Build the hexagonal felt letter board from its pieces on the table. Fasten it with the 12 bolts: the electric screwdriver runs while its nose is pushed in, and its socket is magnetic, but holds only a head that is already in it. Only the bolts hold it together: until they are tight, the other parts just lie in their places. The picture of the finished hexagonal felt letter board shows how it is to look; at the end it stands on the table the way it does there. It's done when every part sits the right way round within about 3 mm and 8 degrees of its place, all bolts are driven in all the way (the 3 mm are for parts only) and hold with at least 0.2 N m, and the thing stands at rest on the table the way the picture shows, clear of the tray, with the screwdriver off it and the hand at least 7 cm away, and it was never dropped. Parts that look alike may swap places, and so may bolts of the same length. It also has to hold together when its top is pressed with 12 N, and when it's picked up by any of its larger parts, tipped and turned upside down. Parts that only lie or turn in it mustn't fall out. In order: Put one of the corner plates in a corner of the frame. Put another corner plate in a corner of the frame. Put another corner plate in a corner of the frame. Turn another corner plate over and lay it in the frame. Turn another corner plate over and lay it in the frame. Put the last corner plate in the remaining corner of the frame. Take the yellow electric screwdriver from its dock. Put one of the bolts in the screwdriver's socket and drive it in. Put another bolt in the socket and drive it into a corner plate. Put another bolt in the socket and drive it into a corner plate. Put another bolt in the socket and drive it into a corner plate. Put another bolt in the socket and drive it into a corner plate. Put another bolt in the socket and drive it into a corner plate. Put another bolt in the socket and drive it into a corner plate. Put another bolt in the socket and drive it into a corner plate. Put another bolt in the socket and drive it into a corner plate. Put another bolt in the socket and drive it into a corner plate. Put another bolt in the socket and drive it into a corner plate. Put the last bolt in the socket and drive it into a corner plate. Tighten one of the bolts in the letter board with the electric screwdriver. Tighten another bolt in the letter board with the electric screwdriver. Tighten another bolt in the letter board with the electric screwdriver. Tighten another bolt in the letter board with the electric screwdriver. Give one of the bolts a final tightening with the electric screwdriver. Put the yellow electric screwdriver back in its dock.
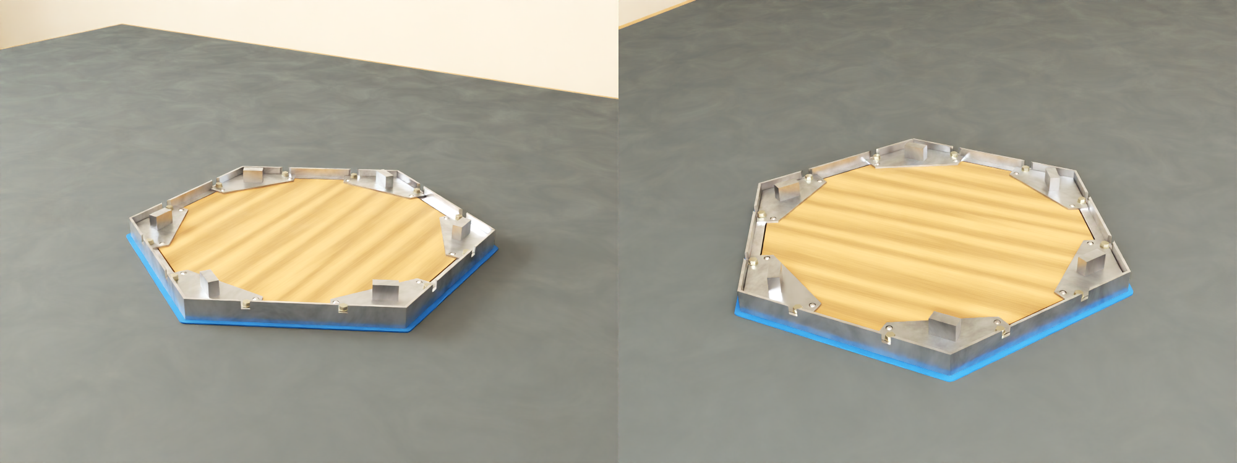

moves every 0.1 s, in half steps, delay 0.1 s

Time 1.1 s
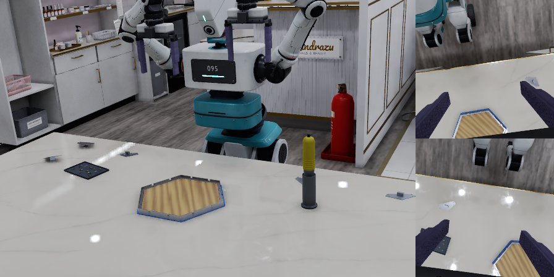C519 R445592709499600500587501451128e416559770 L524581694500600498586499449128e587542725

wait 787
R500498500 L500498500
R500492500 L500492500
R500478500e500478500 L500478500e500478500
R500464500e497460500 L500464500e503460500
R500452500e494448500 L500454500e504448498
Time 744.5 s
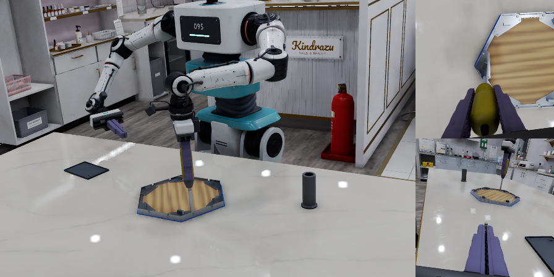C519 R404656728557523421419500442001e396584823 L469641586502600500488500599034e538573623

L500492500
L500494500
L500498500
hold
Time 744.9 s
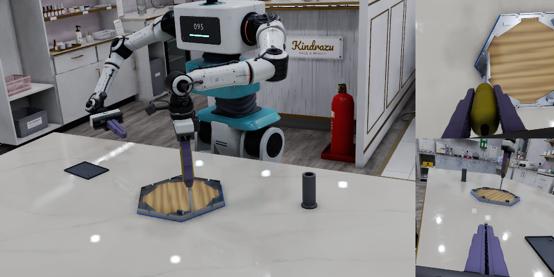C519 R404656728557523421419500442001e396584823 L469640586502600500488500599034e538573623

R500500500
hold
L500500500
L500512500
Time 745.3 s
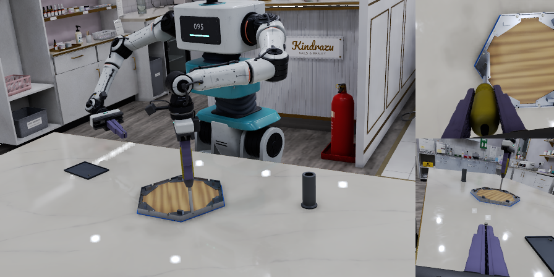C519 R404656728557523421419500442001e396584823 L469640586502600500488500599034e538573623

L500518500
L500506500
L500494500
L500496500
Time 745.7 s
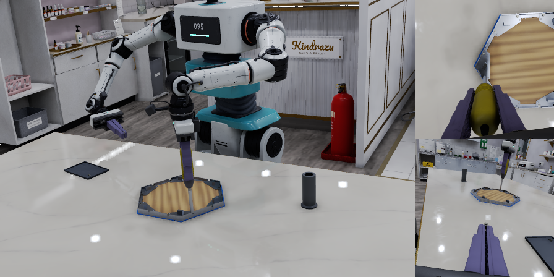C519 R404656728557523421419500442001e396584823 L469640586502600500488500599034e538573623

hold
hold
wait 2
L500504500
L500516500
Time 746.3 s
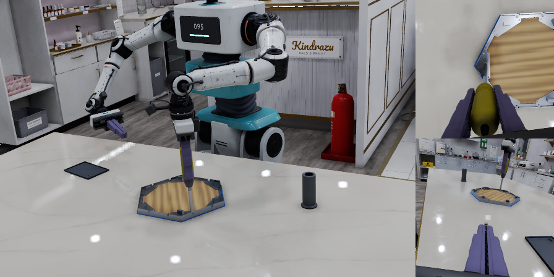C519 R404656728557523421419500442001e396584823 L469640586502600500488500599034e538573623

L500518500
L500502500
L500494500e504490498
L500498500
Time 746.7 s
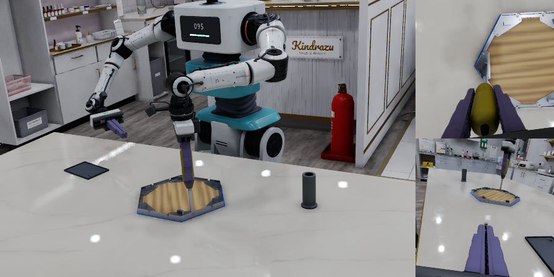C519 R404656728557523421419500442001e396584823 L469641586502600500488500599034e538573623

L500500500
hold
hold
hold
L500500500500514500500
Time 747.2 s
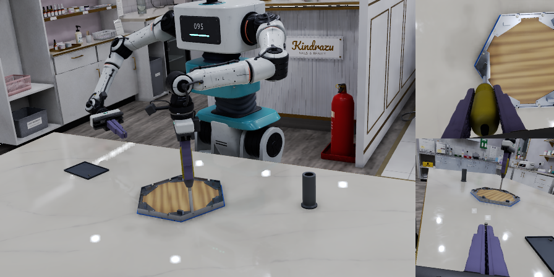C519 R404656728557523421419500442001e396584823 L470640586502600500488500599034e538572623

L500500500500538500500
L500500500500564500500
L500500500501590501500
L500500500501604501500
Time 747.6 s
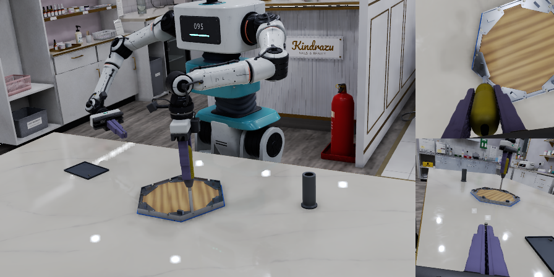C519 R404656728557523421419500442001e396584823 L468640587502600500524500597034e538572623

L499500501500608500500e501492499
L499500501500608500500
L500500500500608500500
L500500500500608500500
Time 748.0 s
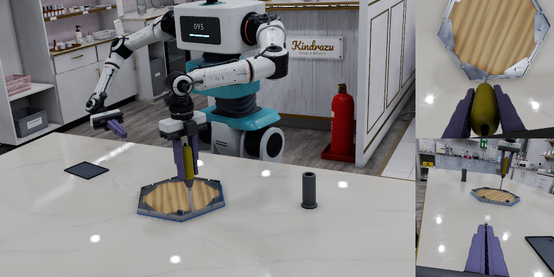C519 R404656728557523421419500442001e396584823 L467640590502600499587499549034e538571623

L500500500501608501500e504494498
Re497496497 L500500500501608501500
L499500501500610500500
L499500501499610501500
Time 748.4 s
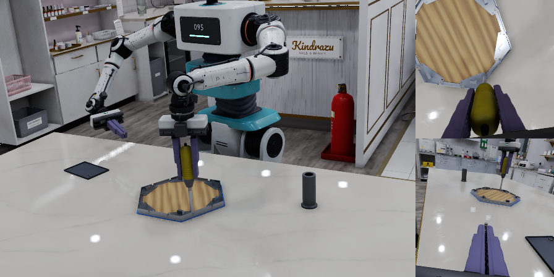C519 R404656728557523421419500442001e396583823 L469640593501600499595499470034e539570623

L500500500500608503500
L500500500501608501500
L500498500500608500500
L499498501500608500500e501494499
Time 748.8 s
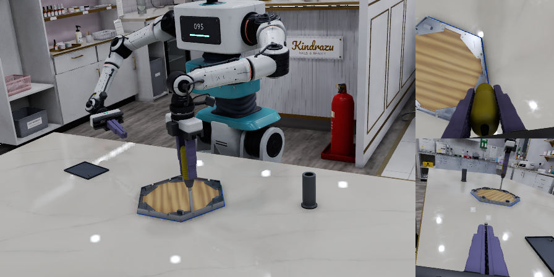C519 R404656728557523421419500442001e396583822 L472640594499600499542499409034e539570623

L500500500501608501500
L499500499501608501500
L499500499501608501500e500494500
L497500500500610500500
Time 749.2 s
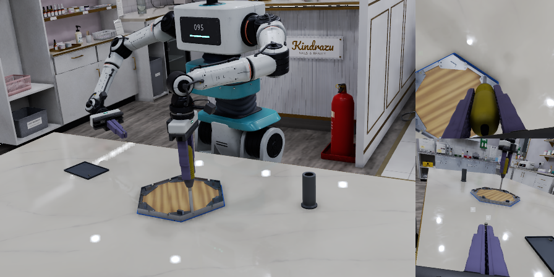C519 R404656728557523421419500442001e396583823 L475640592499600500463500407034e539569622

L499500501500610500500
L499500501501608501500
L500500500501608501500e503496500
L500500500501608501500
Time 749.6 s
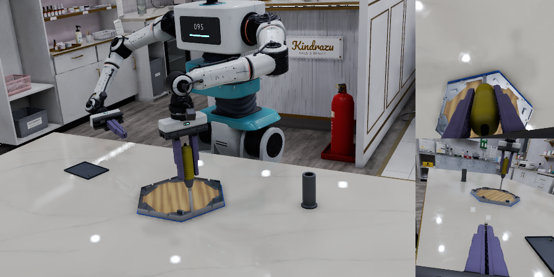C519 R404656728557523421419500442001e396583822 L476640588500600501406500465034e538569622

L500500500501608501500
L500500500501608501500
L499500501500608500500e500494500
L499500501500594500500
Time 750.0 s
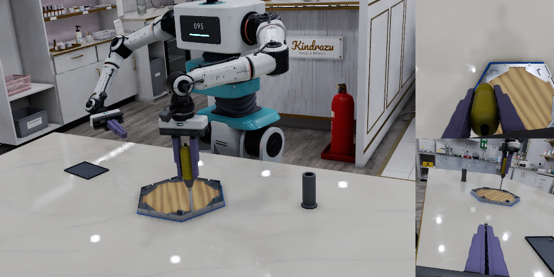C519 R404656728557523421419500442001e396583822 L474640586501600501410500544034e539568622

L500500500501572501500
L500500500501544501500
L500500500500518500500
hold
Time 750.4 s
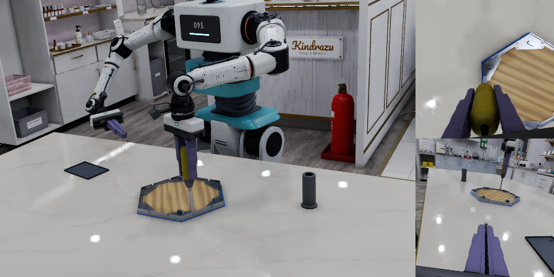C519 R404656728557523421419500442001e396583822 L472640585501600501440500580034e539567622

hold
hold
hold
L500510500
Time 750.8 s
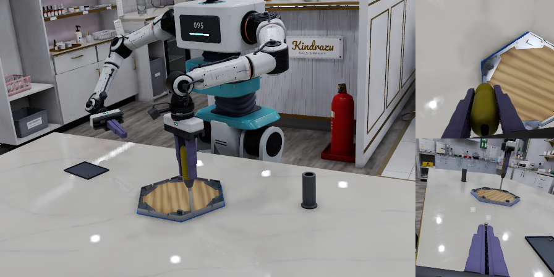C519 R404656728557523421419500442001e396583822 L472640585501600501440500580034e539567622

L500518500
L501510499
L501496499
L501494499
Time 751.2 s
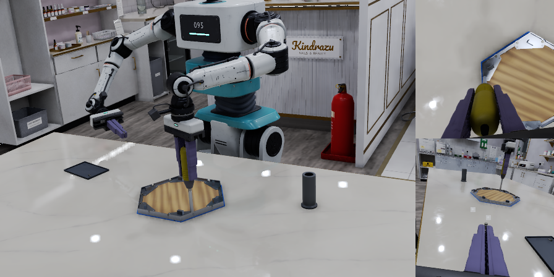C519 R404656728557523421419500442001e396583822 L472641585501600501440500580034e538568623

hold
hold
hold
hold
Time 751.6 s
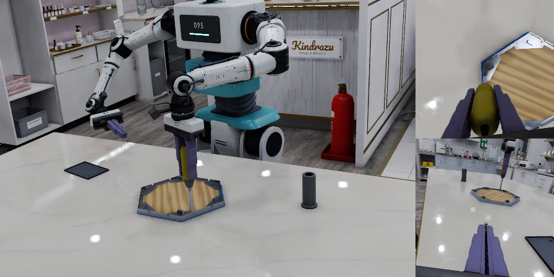C519 R404656728557523421419500442001e396583822 L472640585501600501440500580034e539568623

L500500500500496500500
L500500500500476500500
L500500500500450500500
L500500500500422500500e499496499
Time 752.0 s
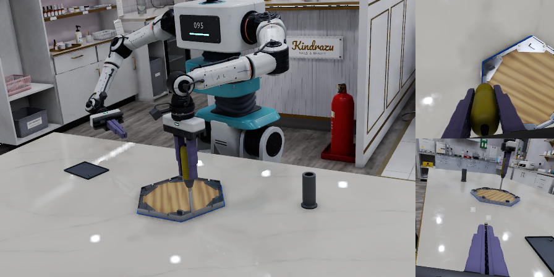C519 R404656728557523421419500442001e396583822 L472640585501600501430500571034e539568623

L500500500500402500500
L500500500500394500500
L500500500500392500500
L499500501500392500500e499500499
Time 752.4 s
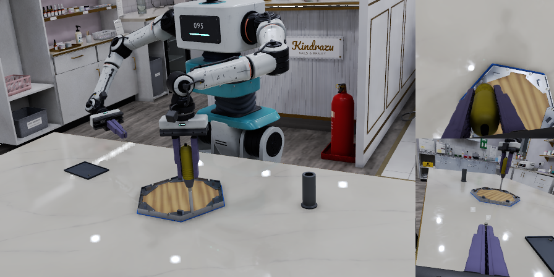C519 R404656728557523421419500442001e396583822 L475640587500600501400500506034e539568623

L499500501500392500500
L500500500500392500500
L500500500501392501500
L500500500501392501500e501500501
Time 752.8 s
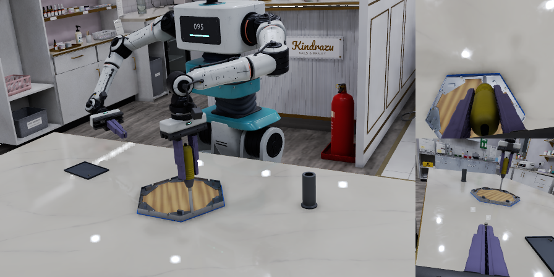C519 R404656728557523421419500442001e396583822 L476640590499600501428500431034e539569622

L499500501500392500500
L499500501500392500500
L499500501500392500500
L499500501499392501500e503500500
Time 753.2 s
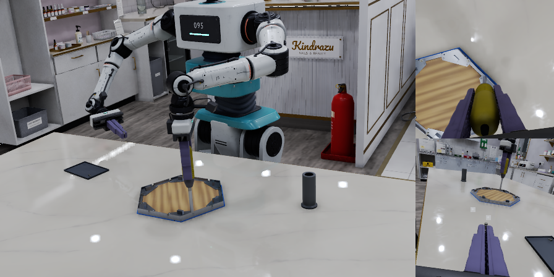C519 R404656728557523421419500442001e396583822 L474640593499600499501499400034e539569623

L499500501499392501500
L500500500501392501500
L499500499501392501500
L497500500500392500500e501500499
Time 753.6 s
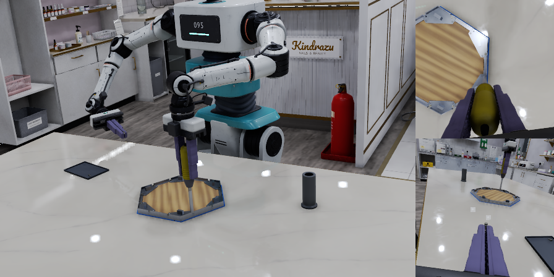C519 R404656728557523421419500442001e396583822 L471640594500600499574499433034e539570623

L499500501499392501500
L499500501499390501500
L497500500501390501500
L499500499501392501500e499500501
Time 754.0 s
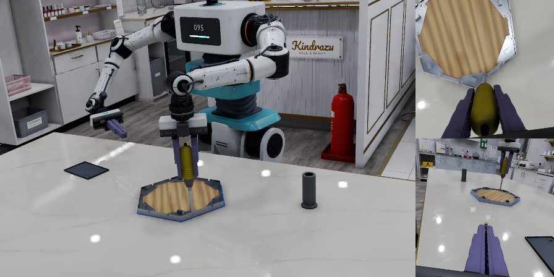C519 R404656728557523421419500442001e396583823 L468640592501600498600499509034e539571623

L497500500499392501500
L499500501499392501500
L499500499499392501500
L499500499501392501500e501502501
